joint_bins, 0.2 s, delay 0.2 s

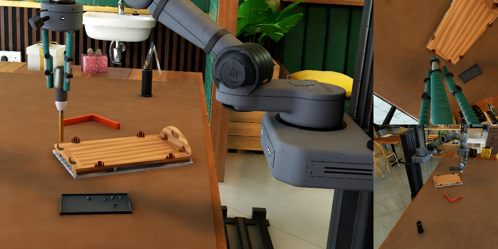R joints -5 32 52 36 -36 110 13, 647 -217 200, 2 -3 -100, -97 -23 -1, 37. Torso joints 684. Base. Camera 337 1227 528, -1 -96 -28, -100 -1 6

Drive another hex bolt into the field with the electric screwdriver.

129 127 127 128 127 129 127 39 128 128 128 128
